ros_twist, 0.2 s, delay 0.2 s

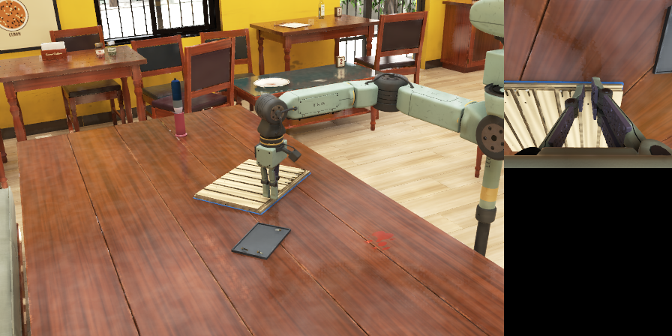R 662 -390 44, 0 -6 -100, 82 56 -4, 11. Base. Camera 1226 836 690, -35 -85 -39, -92 40 -5

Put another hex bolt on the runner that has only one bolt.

twist: {linear: {x: 0.101, y: 0.166, z: -0.002}, angular: {x: 0.25, y: 0.06, z: -0.13}}
gripper: {position: 0.011}
cmd_vel: {linear: {x: 0.000, y: 0.000}, angular: {z: 0.00}}
